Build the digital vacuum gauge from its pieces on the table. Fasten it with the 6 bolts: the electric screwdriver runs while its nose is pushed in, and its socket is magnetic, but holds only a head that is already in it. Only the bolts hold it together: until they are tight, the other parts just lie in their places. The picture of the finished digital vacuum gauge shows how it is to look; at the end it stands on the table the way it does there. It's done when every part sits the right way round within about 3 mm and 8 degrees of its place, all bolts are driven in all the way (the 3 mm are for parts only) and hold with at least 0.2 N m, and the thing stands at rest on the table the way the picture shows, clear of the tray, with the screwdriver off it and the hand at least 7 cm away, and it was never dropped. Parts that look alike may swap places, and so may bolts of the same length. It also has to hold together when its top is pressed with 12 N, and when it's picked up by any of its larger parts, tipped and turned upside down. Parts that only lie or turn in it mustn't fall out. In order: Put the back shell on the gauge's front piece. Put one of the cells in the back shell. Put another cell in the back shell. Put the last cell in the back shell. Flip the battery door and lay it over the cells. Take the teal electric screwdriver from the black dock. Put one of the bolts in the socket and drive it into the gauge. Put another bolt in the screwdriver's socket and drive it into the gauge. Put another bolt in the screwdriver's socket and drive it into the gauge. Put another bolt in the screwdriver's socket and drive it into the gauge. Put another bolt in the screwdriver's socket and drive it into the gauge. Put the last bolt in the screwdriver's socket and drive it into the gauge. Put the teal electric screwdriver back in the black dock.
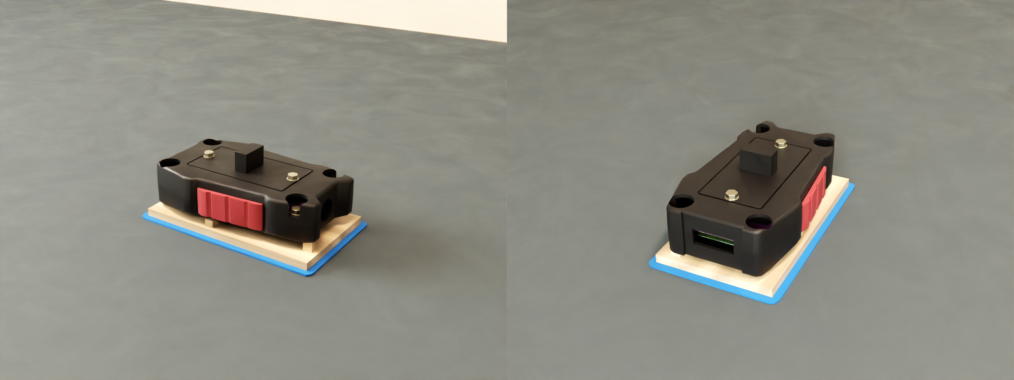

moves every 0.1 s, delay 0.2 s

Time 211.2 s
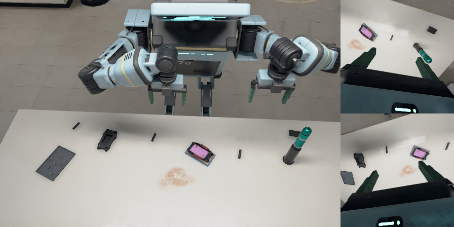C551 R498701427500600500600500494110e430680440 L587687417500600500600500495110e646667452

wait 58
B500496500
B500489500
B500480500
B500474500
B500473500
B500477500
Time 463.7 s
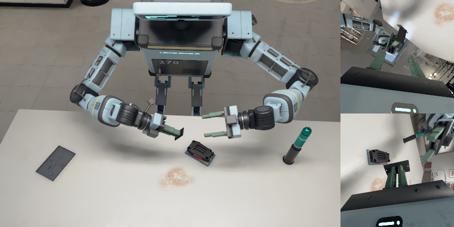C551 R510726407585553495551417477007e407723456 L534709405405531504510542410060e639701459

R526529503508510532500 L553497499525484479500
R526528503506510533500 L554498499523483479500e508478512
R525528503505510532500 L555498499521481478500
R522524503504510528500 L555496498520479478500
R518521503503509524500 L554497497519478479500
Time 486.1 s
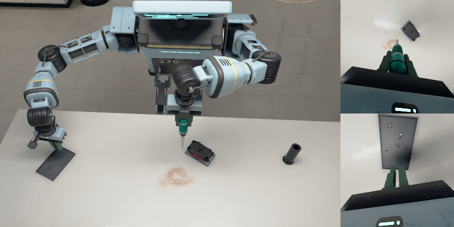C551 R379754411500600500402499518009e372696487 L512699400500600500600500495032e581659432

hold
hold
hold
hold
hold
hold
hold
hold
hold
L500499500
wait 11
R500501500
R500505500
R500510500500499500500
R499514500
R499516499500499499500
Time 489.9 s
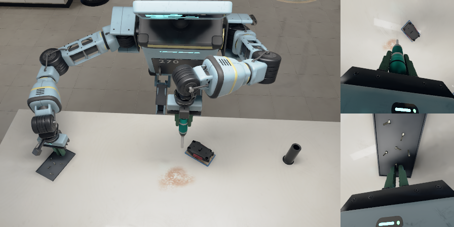C551 R380766410500600500401500516009e373699486 L512699400500600500600500495032e581659432

R500502500
R500502501
R499502501
R499502501
R499503500
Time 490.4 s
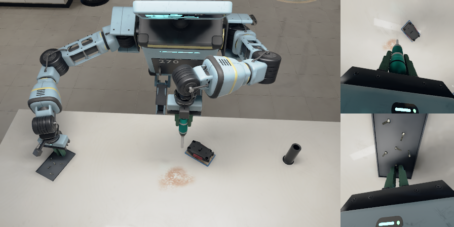C551 R379767410500600500401500516009e373700486 L512699400500600500600500495032e581659432

R500500500
hold
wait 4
R500500500500500500503
R500500500500500500503
R499500500500500500495
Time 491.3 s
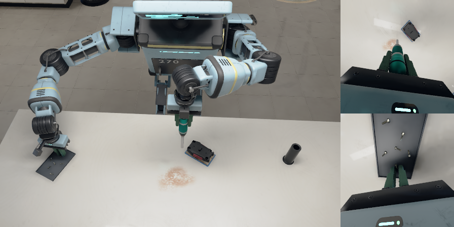C551 R379767410500600500401500516009e373700486 L512699400500600500600500495032e581659432

hold
R500500500
hold
R500500499
R500499497
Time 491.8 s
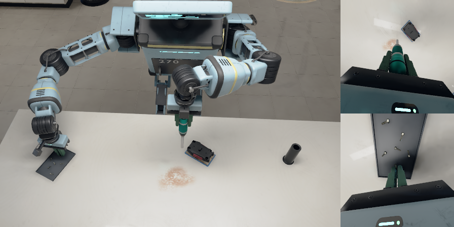C551 R379767410500600500401500516005e373700486 L512699400500600500600500495032e581659432

R500500495
R500501497
R500502499
R500502500500500500495
hold
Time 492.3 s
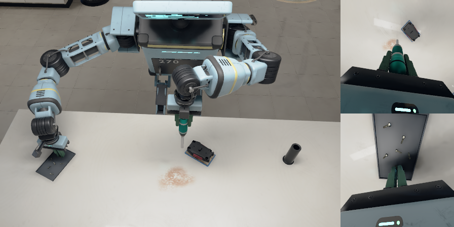C551 R379767409500600500401500516005e374700485 L512699400500600500600500495032e581659432

hold
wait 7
R500499500
R501495500500499500500
R505486500499497498500
R511478501499494494500
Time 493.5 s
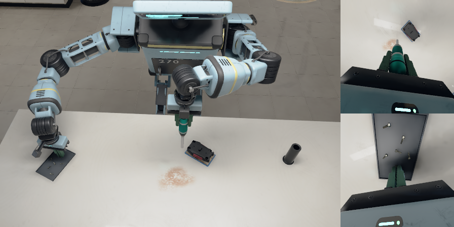C551 R379767409500600500401500517002e374700485 L512699400500600500600500495032e581659432

R520474500499490490500
R528473498498486487500
R538478497497483485500
R547485497496481483500
R552492498494481482500
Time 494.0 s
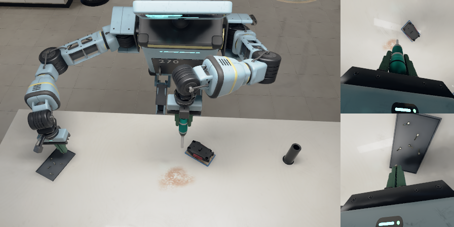C551 R386758409511599499401511505002e373698486 L512699400500600500600500495032e581659432

R555495497492481482500
R557496497491481482500
R557496497490482481500e505509494
R556496497489483481500
R556496497487484482500
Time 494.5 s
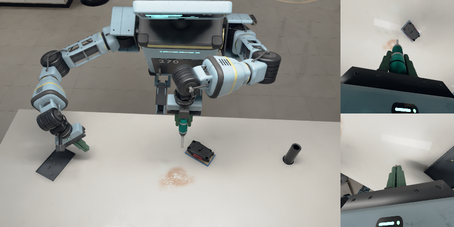C551 R415751407544590497416541465002e375701483 L512699400500600500600500495032e581659432

R556497497486485482500
R557497498485485482500
R556498497484486482500
R556498496483487482500
R555497496483489482500
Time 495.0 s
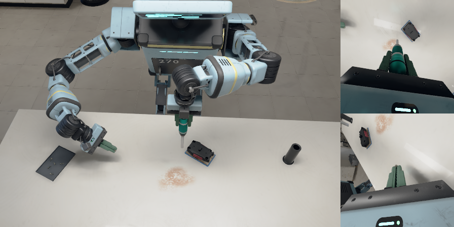C551 R442749405570571496444551435002e379709479 L512699400500600500600500495032e581659432

R554496497482490482500e519526491
R553496497481491482500
R553496497480492482500
R553495497480494482500
R552495497480495483500
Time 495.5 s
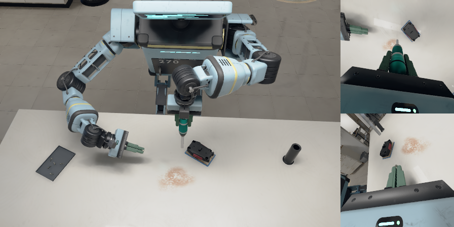C551 R472748402590543495477538410002e389724474 L512699400500600500600500495032e581659431

R550496498482497485500
R546496498485498487500
R539498499490499491500
R532499499494499495500
R522500499497500498500
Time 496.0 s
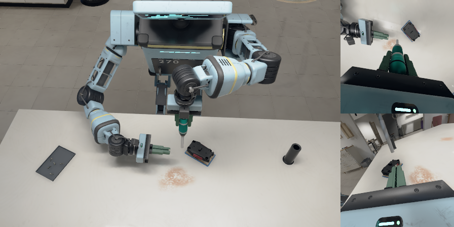C551 R502745400599510495494506400002e408741470 L512699400500600500600500495032e581659432

R513500499
R505500500
hold
hold
hold
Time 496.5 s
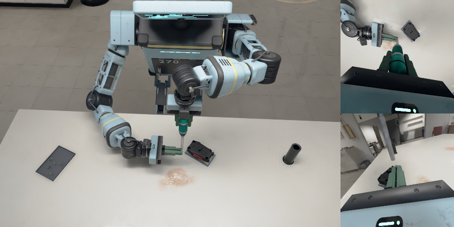C551 R513745400600505495495500400002e416744468 L512699400500600500600500495032e581659432

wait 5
R500499501
R500497502
R500494502
R499492501
R499492501
R500494501
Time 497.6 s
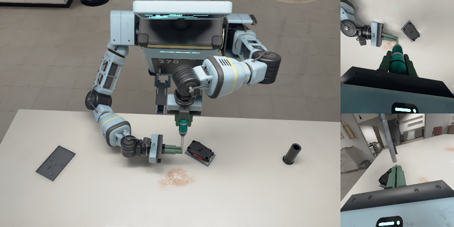C551 R513743400600505494494500400002e416743468 L512699400500600500600500495032e581659431

R500496500
R500497500
R500496500
R500495500
R500493500
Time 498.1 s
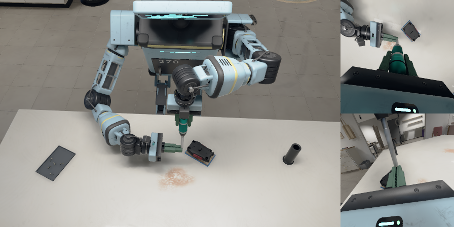C551 R513741400600506495495500400002e415742467 L512698400500600501600500495032e581659432

R500492500
R500492500
hold
R500497500
R501501500
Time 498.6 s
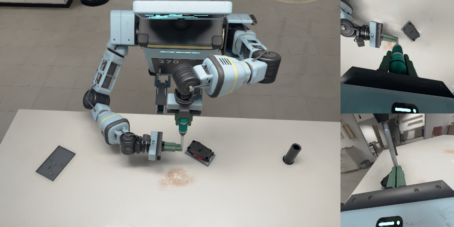C551 R513739400600506494494500400001e414741467 L512698400500600500600500495032e581659432

R501503501
hold
hold
R500499500
hold
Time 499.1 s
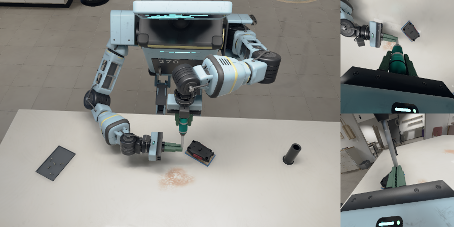C551 R513740401600506494494500400002e414742467 L512698400500600501600500495032e581659432

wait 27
R500499500500500500514
hold
hold
hold
hold
R500502501
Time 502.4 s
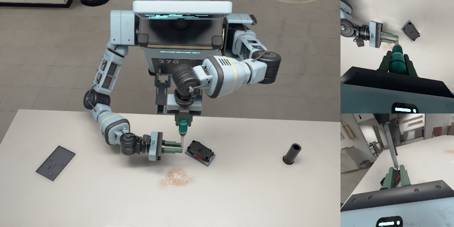C551 R513739400600506494494500400016e414742467 L512699400500600500600500495032e581659432

R500504501
R499507500
R498510500
R497513500
R498515501500500500490 L501500501
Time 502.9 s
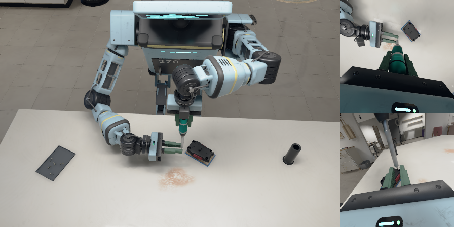C551 R513741401600506495494500400016e415742467 L512699400500600500600500495032e581659431

R502513501500499501500 L503502506
R506510501 L507505511
R510506496499498503500 L512510518
R512504489499498505500 L516516524
R512503477499497506500 L519519529500500500500
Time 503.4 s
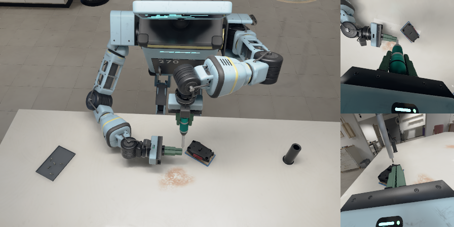C551 R513747401600506495495500400002e417744468 L513700402500600500600500495032e584660432

R511504468500496507500 L521520530
R510503461500496508500 L519519528500500500500e527506506
R509502460499496508500 L517518524
R509502471499496507500 L512513518
R509501486499496508500 L507509511
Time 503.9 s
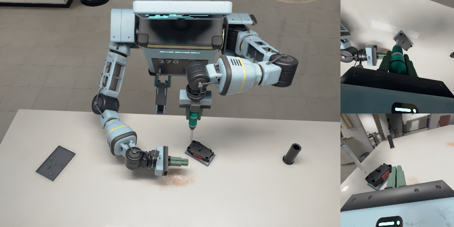C551 R518750390599516501501499400002e428736455 L523709415500600500600500495032e599664433

R508502506499496508500 L503504505
R508502524499496508500
R508504538500496508500
R508502545500496508500e472504510
R510502546499495507500
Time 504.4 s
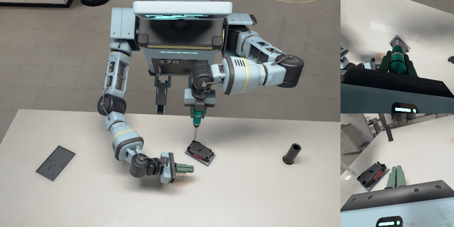C551 R523750382595529509509498400002e435729447 L528715422500600500600500495032e603666434

R512503544499495507500
R514504536500496506500
R515502526500497505500
R512501516500497504500
R509500508
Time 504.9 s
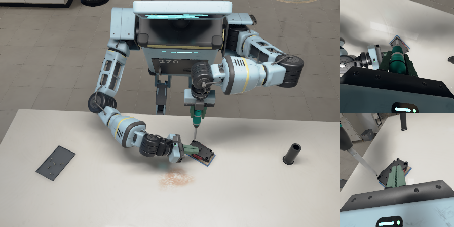C551 R529752405589543515517499402002e425730451 L527715422500600500600500495032e603666434

R505500503500499501500
hold
hold
hold
hold
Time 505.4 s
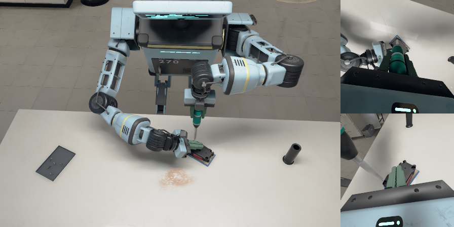C551 R534753411586547518521500402002e427729450 L527715422500600500600500495032e603666434

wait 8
L500501500
L499503499
L499504499
L499504499
L500504500
L500504501
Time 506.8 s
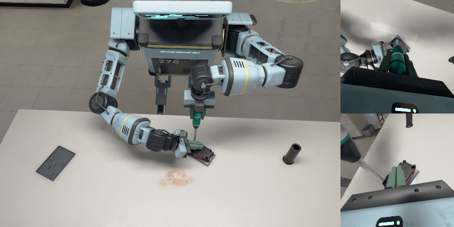C551 R534753411586547518521500402002e427729450 L527716422500600500600500495032e603667434

L500504500
L500503500
L500503500
L500503500
L500503500
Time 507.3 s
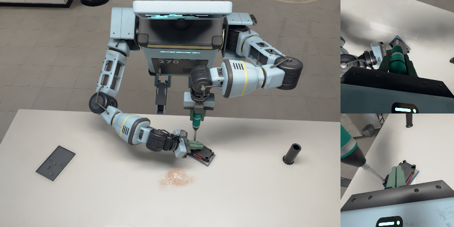C551 R534753411586547518521500402002e427729450 L527719422500600500600500495032e603668434

L500499500
hold
hold
hold
hold
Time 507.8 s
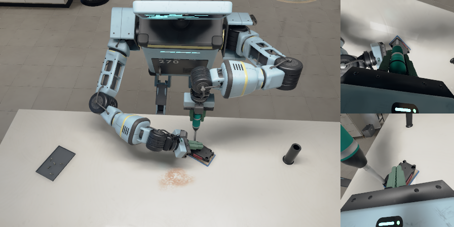C551 R534753411586547518521500402002e427729450 L527720422500600500600500495032e603669434

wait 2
L500499499
L500500499
L500500499
L500500499
L500500499
L501501500
L500501500
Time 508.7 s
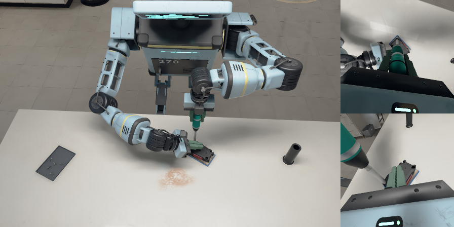C551 R534753411586547518521500402002e427729450 L527720421500600500600500495032e603669434

L499501500
hold
L500501501
hold
hold
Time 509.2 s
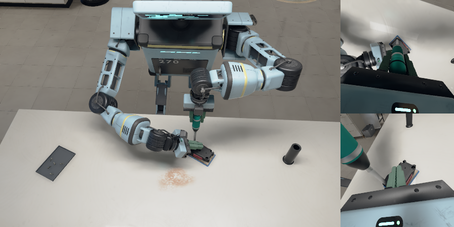C551 R534753411586547518521500402002e427729450 L527721421500600500600500495032e603669434

L500500500
hold
hold
hold
Le498535494
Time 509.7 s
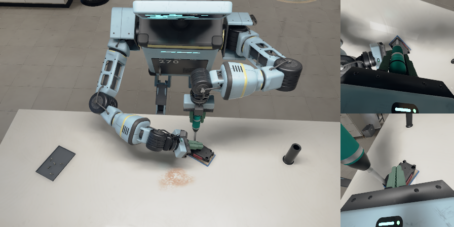C551 R534753411586547518521500402002e427729450 L527721421500600500600500495032e603670433

Re500500500
Le499514498
hold
R500507502 L500504501
R500504499 L500502500
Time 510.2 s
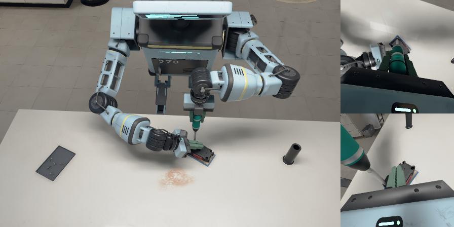C551 R534752411586547518521500402002e427729450 L527721421500600500600500495032e603677432

R500507500
R500507500 L500503500
R500507500 L500503500
R499508500
L500504499
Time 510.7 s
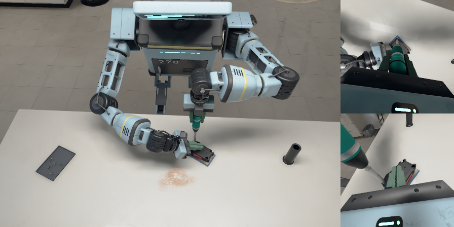C551 R534754411587546518521500402002e427730450 L527722421500600500600500495032e602679432

hold
R499507500
L500504500
hold
hold
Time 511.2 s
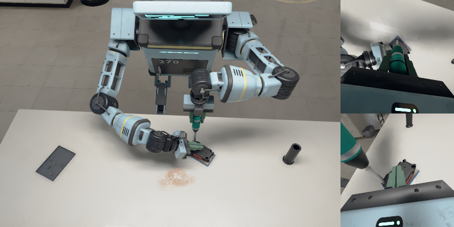C551 R534754411587546518521499402002e427731451 L527722421500600500600500495032e602679432

hold
L500504499
hold
hold
L500504500
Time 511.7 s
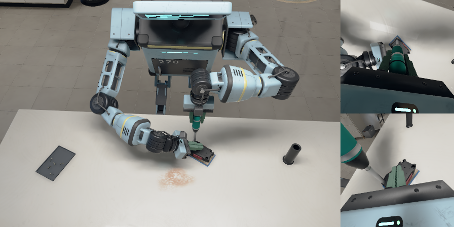C551 R534754411587546518521500402002e427731451 L527722421500600500600500495032e602679432

hold
hold
L500504499
hold
hold
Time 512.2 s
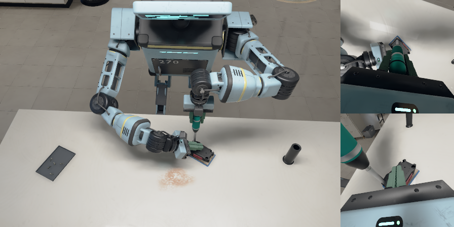C551 R534754411587546518521500402002e427731451 L527722421500600499600500495032e602679432

L500504500
hold
L500505500
hold
L500504499
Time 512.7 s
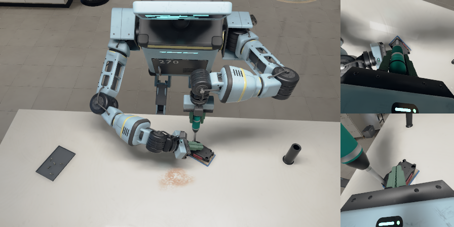C551 R534754411587546518521500402002e427731451 L527723421500600499600500495032e602679432

hold
hold
hold
L500505500
hold
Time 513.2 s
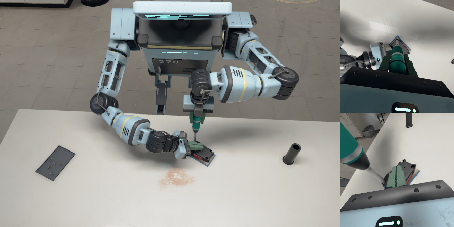C551 R534754411587546518521500402002e427731451 L527723421500600500600500495032e602679432

hold
hold
hold
hold
hold
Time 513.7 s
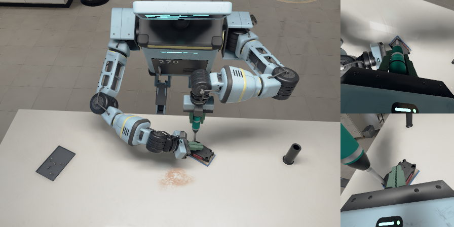C551 R534754411587546518521500402002e427731451 L527723421500600499600500495032e603679432

hold
hold
L500505499
hold
hold
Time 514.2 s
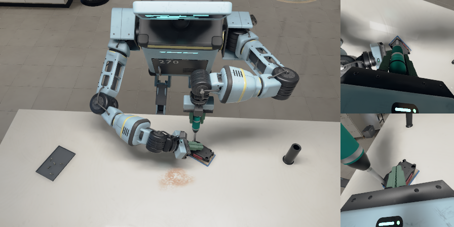C551 R534754411587546518521500402002e427731451 L527723421500600499600500495032e603680432

hold
hold
hold
hold
L500503500
